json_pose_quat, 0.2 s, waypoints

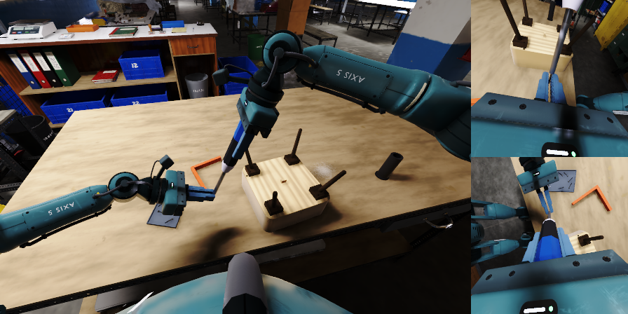R 451 11 288, -10 36 -93, 98 18 -4, 31. L 432 86 130, 24 -88 -42, -97 -26 0, 6. Base. Head 2 43. Camera 112 3 576, 73 3 -68, 4 -100 0
{"right": {"position": [0.451, 0.011, 0.288], "rotation": [0.157, -0.632, -0.751, -0.109], "gripper": 0.031}, "left": {"position": [0.432, 0.086, 0.130], "rotation": [0.328, 0.670, -0.511, 0.427], "gripper": 0.006}, "base": [0.000, 0.000, 0.000], "head": [0.036, 0.752]}

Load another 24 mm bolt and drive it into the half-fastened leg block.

{"right": {"position": [0.453, 0.010, 0.289], "rotation": [0.155, -0.632, -0.751, -0.110], "gripper": 0.000}, "left": {"position": [0.429, 0.097, 0.130], "rotation": [0.330, 0.679, -0.506, 0.417], "gripper": 0.008}, "head": [0.039, 0.752]}
